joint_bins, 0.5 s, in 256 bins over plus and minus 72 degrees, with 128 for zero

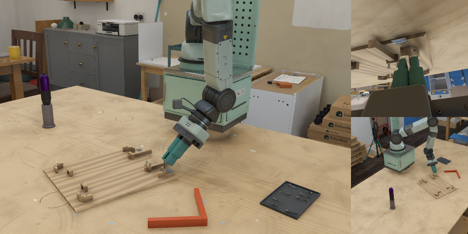R joints -33 59 8 133 -119 53 6, 361 95 52, 59 -34 -74, 46 89 -4, 6. Camera 1094 614 485, -78 -53 -33, -57 82 2

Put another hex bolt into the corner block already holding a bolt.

128 129 128 128 128 128 128 1
